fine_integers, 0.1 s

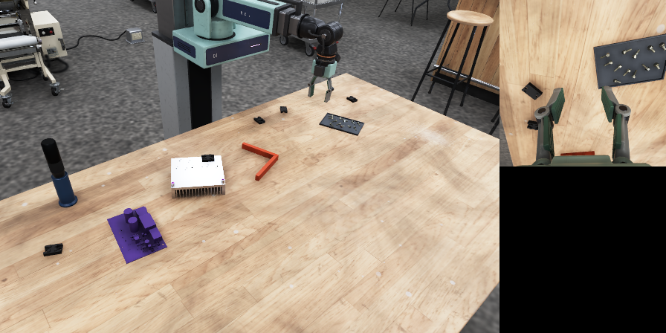R 544 116 93, 1 -1 -100, 97 26 1, 56. Base. Camera 1335 -912 723, -59 53 -61, 64 77 4
54373,11643,9338,19025,24780,-76,5563,0,0,0

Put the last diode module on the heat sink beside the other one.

54097,19198,9238,20346,23808,-17,5563,0,0,0
